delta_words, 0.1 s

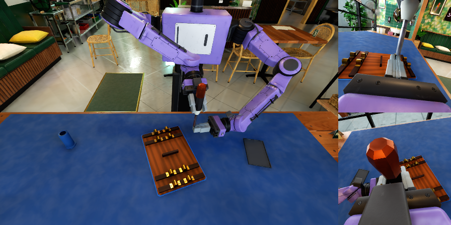R 127 405 466, 15 54 -83, -98 0 -18, 35. L 134 533 476, -98 1 -17, -17 0 98, 3. Base. Camera 634, 1 68 74, 100 -2 0

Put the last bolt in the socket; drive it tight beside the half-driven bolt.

R right 0 close 9 L right 1 up 2 tipaway 0 open 3 B500500500
